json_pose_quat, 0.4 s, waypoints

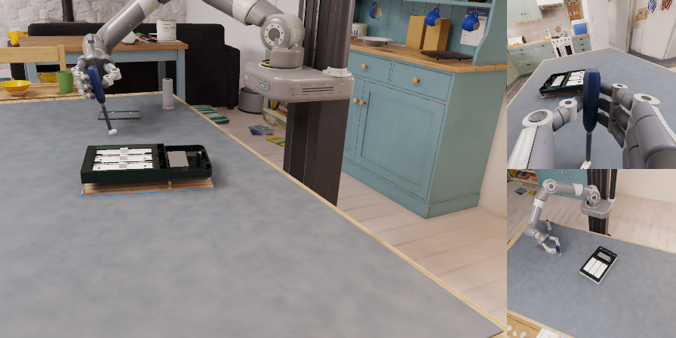R 641 -84 172, 15 95 -26, 96 -20 -18, 21, tips 0 -24 176, 30 20 178, 0 20 178, -30 20 177. Base. Camera 809 1403 490, -40 -84 -37, -91 41 5
{"arm": {"position": [0.641, -0.084, 0.172], "rotation": [0.437, -0.649, -0.456, -0.423], "gripper": 0.021, "thumb": [0.000, -0.024, 0.176], "index": [0.030, 0.020, 0.178], "middle": [0.000, 0.020, 0.178], "ring": [-0.030, 0.020, 0.177]}, "base": [0.000, 0.000, 0.000]}

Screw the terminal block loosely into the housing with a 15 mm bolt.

{"arm": {"position": [0.640, -0.084, 0.175], "rotation": [0.437, -0.649, -0.456, -0.424], "gripper": 0.006, "thumb": [0.000, -0.004, 0.168], "index": [0.030, 0.010, 0.174], "middle": [0.000, 0.007, 0.173], "ring": [-0.030, 0.011, 0.174]}}
